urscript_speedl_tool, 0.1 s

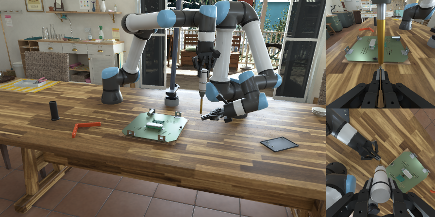R 198 260 1143, -1 100 0, -89 -1 -45, 35. L 224 489 1133, -88 41 24, 26 1 96, 2. Camera 1338, 0 37 93, 100 -1 0

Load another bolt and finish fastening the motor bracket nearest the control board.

speedl(in_tool([-0.001, 0.000, 0.022, 0.00, 0.00, 0.00]), a=5) # right
rq_move(187) # right
speedl(in_tool([0.000, 0.000, 0.000, 0.00, 0.00, 0.00]), a=5) # left
rq_move(255) # left
